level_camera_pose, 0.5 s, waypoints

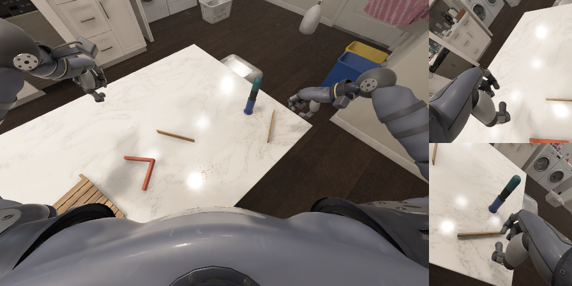R 324 450 370, -6 100 -6, -63 1 78, 9, tips 18 30 106, 18 64 108, 7 44 73, -10 39 64, -21 39 57. L -343 323 347, 0 100 0, 23 0 -97, 18, tips 17 -24 106, 17 -70 108, 6 -44 74, -10 -40 66, -22 -39 59. Base. Camera 597, 0 88 47, 100 0 0
R581612343494600494437501578009t500500500i500500500m500500500r500500500l500500500 L414581337500600500523500403018t500500500i500500500m500500500r500500500l500500500 B500500500

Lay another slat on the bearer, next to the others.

R570637352496599487405500532010t500499500m500500501r500500502l500500502 Lr500500499
